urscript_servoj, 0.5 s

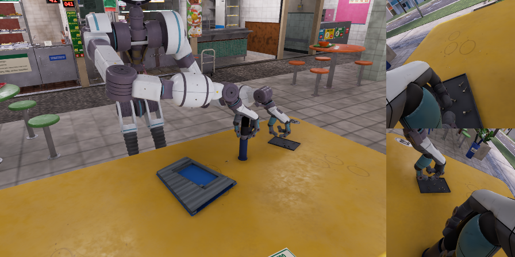R joints 92 2 -97 84 68 -49 18, 590 340 895, -6 -5 -100, 33 94 -7, 25, tips 22 31 152, 34 75 154, 9 77 154. L joints 8 25 29 105 24 -69 17, 532 614 790, 8 -9 -99, -83 -56 -2, 0, tips 24 -43 133, 27 -73 136, 9 -54 93. Torso joints 519. Base. Camera 1529 -368 1458, -83 38 -42, 43 90 -3
servoj([1.6119, 0.0365, -1.6971, 1.4665, 1.1860, -0.8472, 0.3102]) # right
rq_move(202) # right
set_thumb([0.022, 0.031, 0.152]) # right
set_index([0.034, 0.075, 0.154]) # right
set_middle([0.009, 0.077, 0.154]) # right
servoj([0.1430, 0.4362, 0.5111, 1.8387, 0.4174, -1.2039, 0.3022]) # left
rq_move(255) # left
set_thumb([0.024, -0.043, 0.133]) # left
set_index([0.027, -0.073, 0.136]) # left
set_middle([0.009, -0.054, 0.093]) # left
set_torso([0.519])
set_base([0.000, 0.000, 0.0000])

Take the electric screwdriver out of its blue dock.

servoj([1.3663, 0.0292, -1.3942, 1.4672, 0.9910, -1.0885, 0.1636]) # right
rq_move(233) # right
set_thumb([0.024, 0.061, 0.143]) # right
set_index([0.031, 0.057, 0.148]) # right
set_middle([0.008, 0.060, 0.146]) # right
servoj([0.1434, 0.4370, 0.5131, 1.8391, 0.4203, -1.2040, 0.3015]) # left
set_thumb([0.024, -0.043, 0.134]) # left
set_base([0.000, 0.000, -0.0001])
